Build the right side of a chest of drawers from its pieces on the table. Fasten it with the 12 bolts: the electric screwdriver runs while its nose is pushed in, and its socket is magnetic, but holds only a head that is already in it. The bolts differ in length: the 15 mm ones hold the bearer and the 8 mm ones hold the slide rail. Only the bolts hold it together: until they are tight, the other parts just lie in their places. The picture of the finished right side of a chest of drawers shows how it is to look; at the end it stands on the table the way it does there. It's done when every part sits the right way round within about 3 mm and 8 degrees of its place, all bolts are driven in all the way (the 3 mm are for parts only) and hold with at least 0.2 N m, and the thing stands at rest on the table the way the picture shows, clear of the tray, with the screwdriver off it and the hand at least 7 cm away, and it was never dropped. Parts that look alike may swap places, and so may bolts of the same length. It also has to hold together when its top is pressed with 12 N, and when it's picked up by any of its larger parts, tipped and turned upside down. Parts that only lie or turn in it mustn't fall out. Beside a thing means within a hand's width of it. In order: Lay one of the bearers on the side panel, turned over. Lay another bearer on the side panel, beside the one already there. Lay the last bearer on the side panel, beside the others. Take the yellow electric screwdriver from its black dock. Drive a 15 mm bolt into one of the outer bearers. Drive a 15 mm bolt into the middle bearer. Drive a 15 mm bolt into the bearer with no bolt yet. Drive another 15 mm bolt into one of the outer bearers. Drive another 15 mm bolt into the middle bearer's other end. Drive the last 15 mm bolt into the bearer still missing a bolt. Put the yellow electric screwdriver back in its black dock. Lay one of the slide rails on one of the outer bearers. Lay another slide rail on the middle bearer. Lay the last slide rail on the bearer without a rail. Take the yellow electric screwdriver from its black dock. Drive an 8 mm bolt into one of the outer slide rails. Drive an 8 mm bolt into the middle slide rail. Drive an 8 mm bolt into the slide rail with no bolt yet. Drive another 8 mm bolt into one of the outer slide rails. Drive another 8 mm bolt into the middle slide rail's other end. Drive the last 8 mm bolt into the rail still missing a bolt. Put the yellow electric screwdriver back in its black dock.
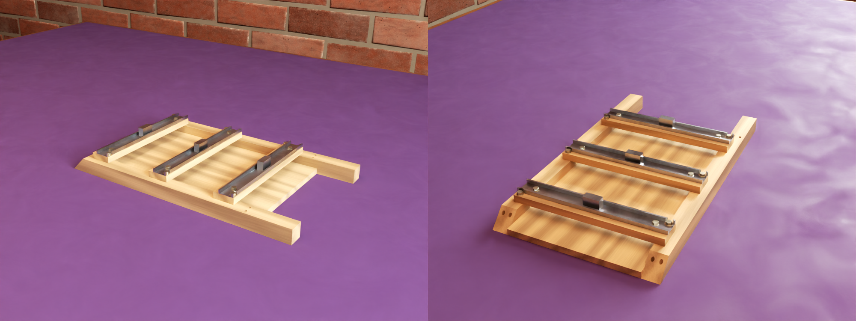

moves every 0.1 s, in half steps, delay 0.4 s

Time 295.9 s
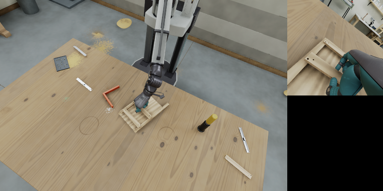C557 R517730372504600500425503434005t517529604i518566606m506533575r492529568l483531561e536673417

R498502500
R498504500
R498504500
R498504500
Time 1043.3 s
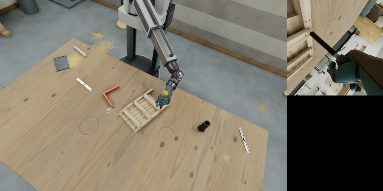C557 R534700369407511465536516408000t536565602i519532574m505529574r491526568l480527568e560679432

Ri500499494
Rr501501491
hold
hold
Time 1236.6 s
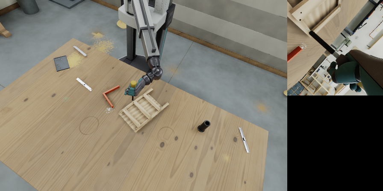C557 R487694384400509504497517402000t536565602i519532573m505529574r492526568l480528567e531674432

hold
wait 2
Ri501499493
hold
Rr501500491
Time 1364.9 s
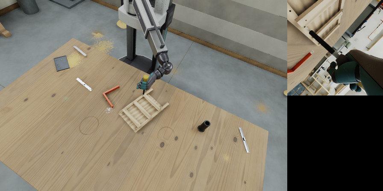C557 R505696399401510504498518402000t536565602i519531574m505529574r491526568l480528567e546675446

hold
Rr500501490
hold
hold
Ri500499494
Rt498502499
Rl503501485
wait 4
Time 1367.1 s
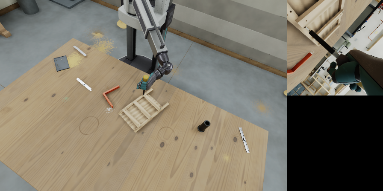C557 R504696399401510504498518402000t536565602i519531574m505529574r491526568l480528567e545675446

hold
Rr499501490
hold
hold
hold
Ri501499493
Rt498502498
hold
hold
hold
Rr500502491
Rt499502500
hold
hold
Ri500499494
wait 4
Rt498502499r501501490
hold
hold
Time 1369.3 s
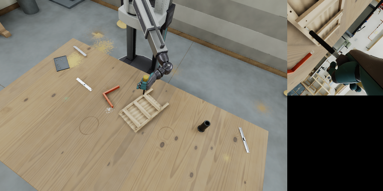C557 R504696399401510504498518402000t536565602i519531574m505529574r492526568l480528567e545675446

Rr500501490
hold
hold
Ri501499494
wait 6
Rr499501490
hold
hold
hold
Rt498503498
hold
Ri502500494
Rr500501490
hold
Rt498502499
hold
hold
Ri501499493
hold
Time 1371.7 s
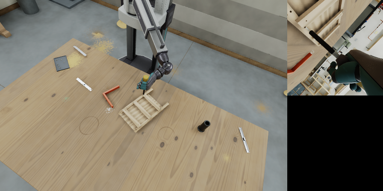C557 R504696399401510504498518402000t536566601i519532574m505529574r491526568l480528567e545675446

Rr501500490
hold
hold
Rt498502500r500501490
hold
hold
hold
Ri500499493
hold
hold
hold
hold
Rt499503498i501499494
Rr499501490
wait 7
Rr500502490
Rt498502498
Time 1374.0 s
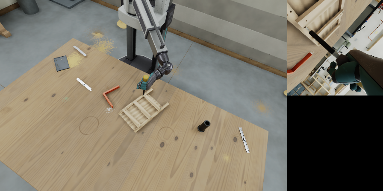C557 R504696399401510504498518402000t536565602i519532573m505529574r491526568l480528567e545675446

hold
hold
Ri502499494
hold
Rt498502500
hold
Ri501499494
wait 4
Rr501501490
hold
hold
R498500500
R496500500i500499494
R496502500r500501490
R498504500
R498504500
R498502500
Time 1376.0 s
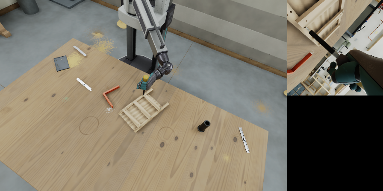C557 R504696399401510504498518402000t536565602i519531574m505529574r492526568l480528567e545675446

R498504500r499501490
R498504498
R498504498
R498504500l503501485
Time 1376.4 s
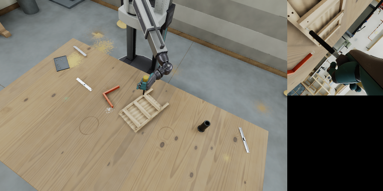C557 R504697399401510504498518402000t536565602i519531574m505529574r492526568l480528567e545676446

R498506500t499503498
R498504500i501499493
R498502498
R498498498l502501485
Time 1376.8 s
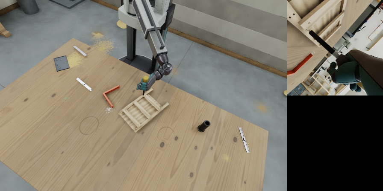C557 R504699399401510504498518402000t536565602i519531574m505529574r491526568l480528567e545677446

hold
Rr500502490
hold
Ri502499494
hold
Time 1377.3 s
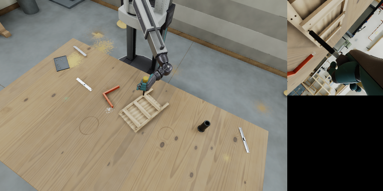C557 R504699399401510504498518402000t536565601i520531574m505529574r492526568l480528567e545677446

hold
Rr501501490
R498500500
Rt498503499i501499494
Rl502501486
hold
hold
Rr500501490
Ri500499494
hold
hold
Rr499501490
hold
hold
hold
hold
hold
hold
Rr500501491
Rt498502499l503501485
hold
Ri501499494
Rr501501490
hold
hold
Rl502501486
hold
Rt498503498
hold
Rr500501490
hold
hold
Ri502499494
hold
hold
Rr499501490
Rt498502499
hold
hold
Ri501500493
hold
Rr500501490
hold
hold
hold
hold
hold
Rr501501490
hold
hold
Ri500499493
hold
hold
hold
Ri501499494r500501490
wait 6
Rr499501490
hold
hold
Rt498503499
hold
Ri502499494
Rr500501490
hold
hold
hold
hold
Rr501501490
hold
Ri501499493
hold
hold
hold
hold
Rr500501490
hold
Rt499503498
hold
R498500498l503501486
R498504498
R498506498r499500490
hold
R498506500
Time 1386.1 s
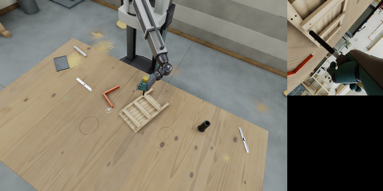C557 R504699399401510504498518402000t536565602i519531574m505529574r492526568l480528567e545677446

Rl502501486
Ri500499493
R498506498r500501491
hold
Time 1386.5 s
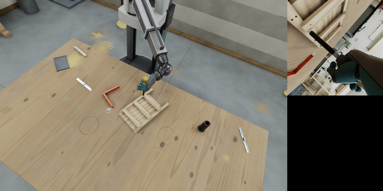C557 R504700399401510504498518402000t536565602i519531574m505529574r491526568l480528567e545678446

Rt498502499r501501491
hold
R498506498
Ri501499494
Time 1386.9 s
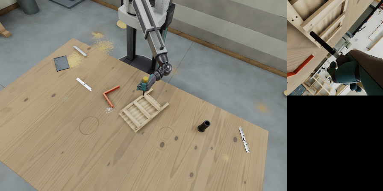C557 R504700399401511504498518402000t536565602i519531573m505529574r491526568l479527567e545678446

R498506500
hold
Rl503501486
hold
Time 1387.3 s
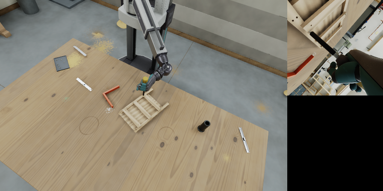C557 R504700399401511504498518402000t536565602i519531573m505529574r492526568l479527567e545678446

R498506498
Ri502500493
R498506500
R498506500
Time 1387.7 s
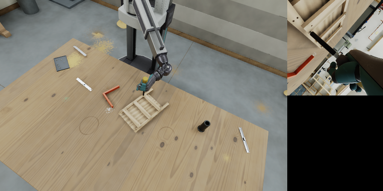C557 R504701399401511504498518402000t536565602i519531574m505529574r492526568l479527567e545678446

hold
hold
Rt498503498r500502491
R500506500
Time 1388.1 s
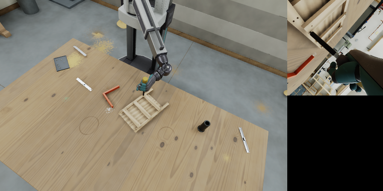C557 R504701399401511504498518402000t536565602i519532574m505529574r492526568l480527567e545678446

hold
R498506498
hold
hold
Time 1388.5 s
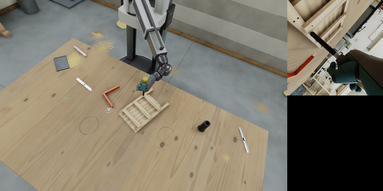C557 R504701399401511504498518402000t536565602i519532574m505529574r492526568l480527567e545678446

hold
hold
Ri501499493
Rt498503499
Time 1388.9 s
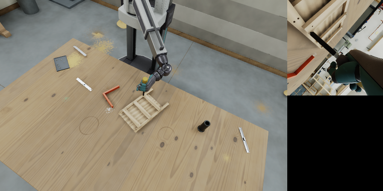C557 R504701399401511504498518402000t536565601i519532574m505529574r492526568l480527567e545679446

hold
R498506500
hold
hold
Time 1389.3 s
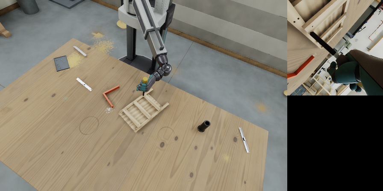C557 R504701399401511504499518402000t536565601i519532574m505529574r492526568l480527567e545679446

hold
R500506500
Rt498502499r501501490
R498506498
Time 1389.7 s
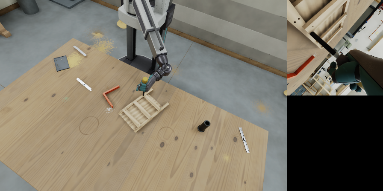C557 R504701399401511504499518402000t536565602i519532574m505529574r492526568l480527567e545679446

R498506498
Rr500501490
R498506500l502501486
hold
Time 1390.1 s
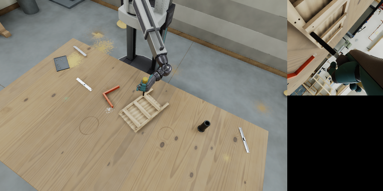C557 R504702399401511504498518402000t536565602i519532574m505529574r492526568l480527567e545679446

hold
R498508498
hold
R498506500
